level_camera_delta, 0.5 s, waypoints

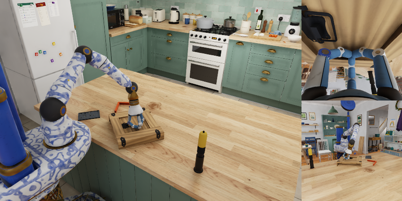R -78 818 1110, 14 94 -31, 98 -17 -7, 0, tips 0 -8 131, 7 4 131, -8 4 132. Base. Camera 868, 0 49 87, 100 0 0

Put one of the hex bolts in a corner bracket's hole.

R503489492521505509499t500503498i496497496m503499498
